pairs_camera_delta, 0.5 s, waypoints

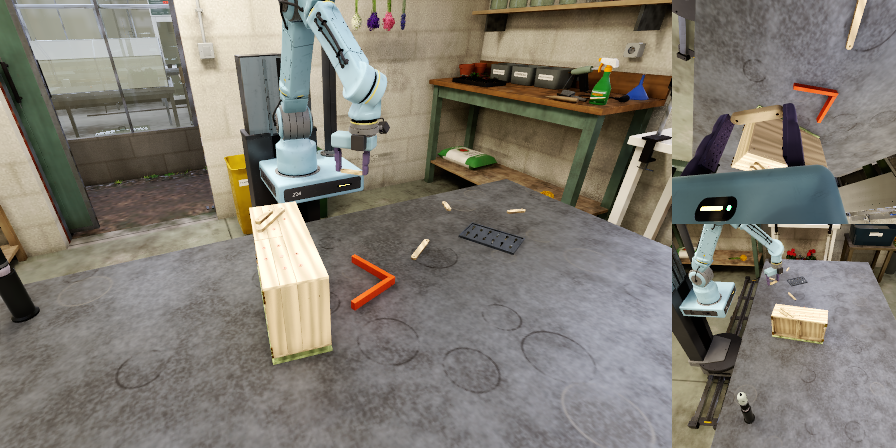R 67 -135 883, 2 88 48, 91 18 -37, 60. Base. Camera 521, -2 -88 -48

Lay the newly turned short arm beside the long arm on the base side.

position x=-75 y=+28 z=-81 rotation rx=+0.8 ry=+29.0 rz=+15.7 grip=-2 | base forward=+0 left=+0 turn_left=+0.0
